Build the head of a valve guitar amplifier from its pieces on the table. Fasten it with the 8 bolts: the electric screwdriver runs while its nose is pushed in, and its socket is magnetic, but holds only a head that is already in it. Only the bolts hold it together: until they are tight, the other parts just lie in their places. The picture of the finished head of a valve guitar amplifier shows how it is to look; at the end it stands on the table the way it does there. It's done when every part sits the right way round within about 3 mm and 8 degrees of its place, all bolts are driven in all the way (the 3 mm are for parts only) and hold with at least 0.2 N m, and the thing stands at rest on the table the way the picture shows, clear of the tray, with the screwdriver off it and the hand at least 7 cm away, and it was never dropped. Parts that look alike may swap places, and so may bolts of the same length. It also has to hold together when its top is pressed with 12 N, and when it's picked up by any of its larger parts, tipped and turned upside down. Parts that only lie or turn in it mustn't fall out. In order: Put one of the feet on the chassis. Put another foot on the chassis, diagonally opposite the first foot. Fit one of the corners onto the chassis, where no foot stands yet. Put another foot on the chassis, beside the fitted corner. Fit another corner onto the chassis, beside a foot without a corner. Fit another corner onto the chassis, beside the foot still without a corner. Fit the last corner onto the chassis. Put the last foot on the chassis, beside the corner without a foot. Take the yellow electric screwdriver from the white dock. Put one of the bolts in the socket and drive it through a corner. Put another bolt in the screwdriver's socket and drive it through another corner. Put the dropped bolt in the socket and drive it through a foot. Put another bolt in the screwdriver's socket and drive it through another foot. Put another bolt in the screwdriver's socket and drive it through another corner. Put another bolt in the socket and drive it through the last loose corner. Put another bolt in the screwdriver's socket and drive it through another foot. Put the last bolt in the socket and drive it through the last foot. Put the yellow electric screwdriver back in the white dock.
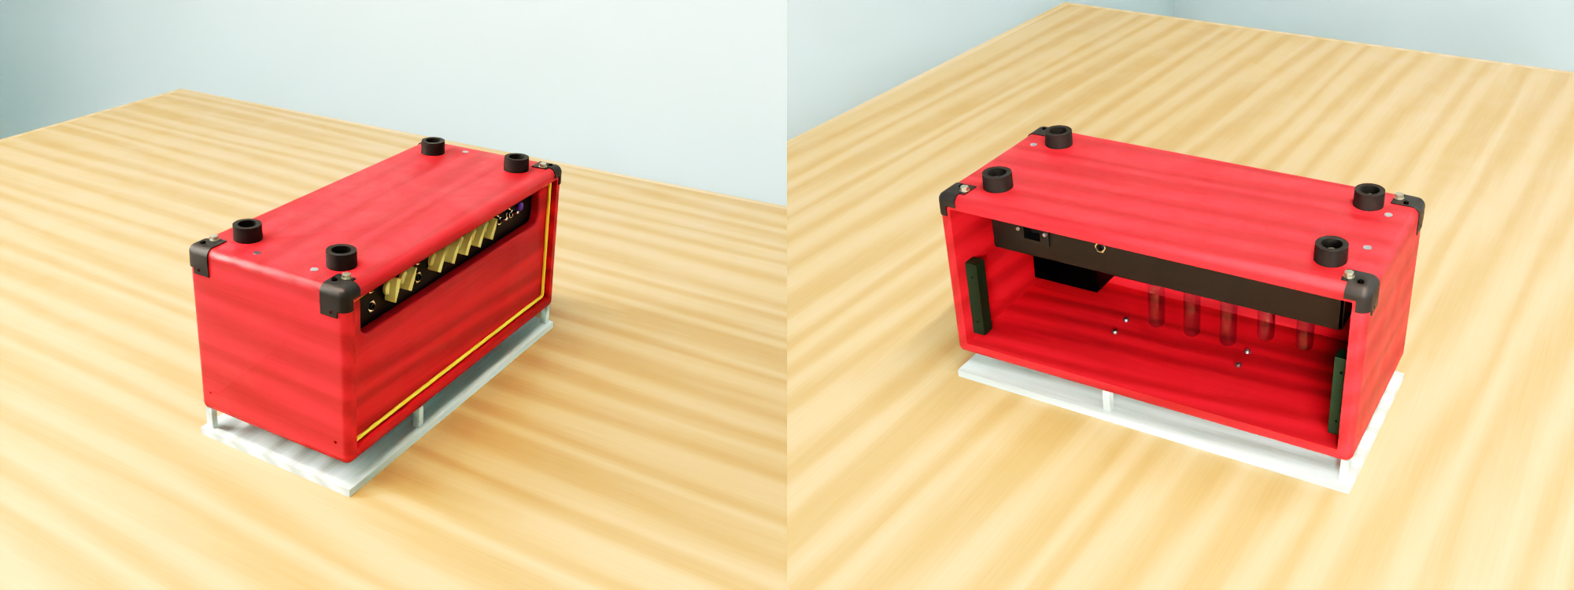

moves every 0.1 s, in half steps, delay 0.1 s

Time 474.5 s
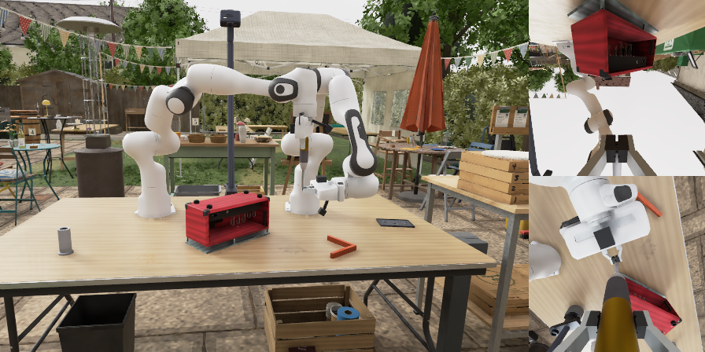C511 R537540599502600501474501403034e419491624 L538582598400506493507500400002e564474652

R498504502
R498500500
R500498500
R500500500
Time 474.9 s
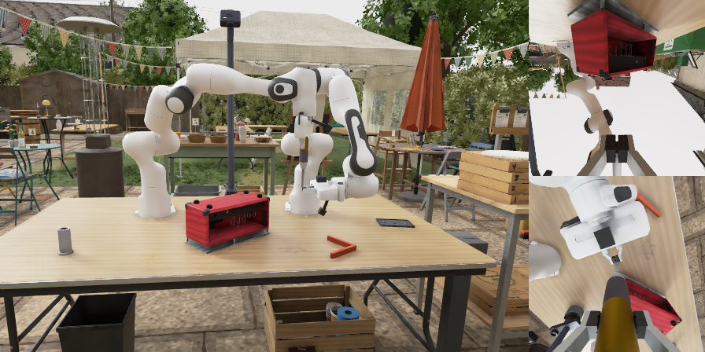C511 R537540599502600500474501403034e419491624 L538582598400506493507500400002e564474652

L500498500
hold
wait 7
R500494500
R500484500
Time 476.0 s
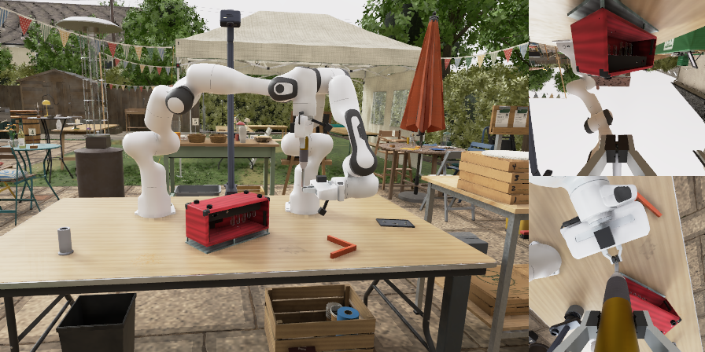C511 R537540599502600501474501403034e419491624 L538582598400506493507500400002e564474652

R500474500
R500470498
R500474498
R502480500
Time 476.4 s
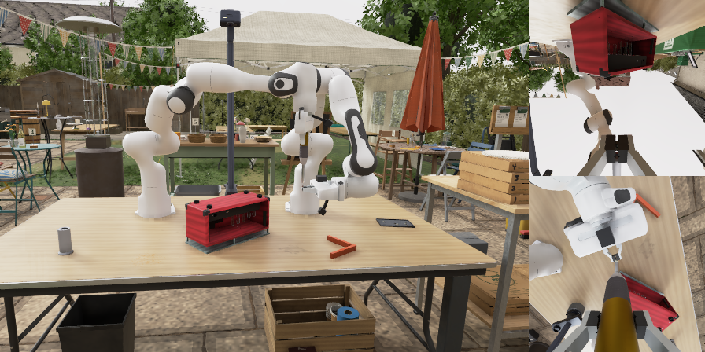C511 R537535598502600501474501403034e420491625 L538582598400506493507500400002e564474652

hold
hold
R500498500
hold
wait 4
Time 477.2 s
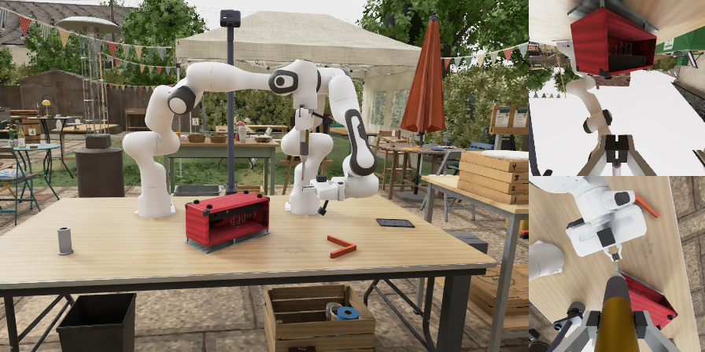C511 R537533599502600501474501403034e420491626 L538582598400506493507500400002e564474652

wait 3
R500500500
R500508500
R502516500
R502518498
R500516498
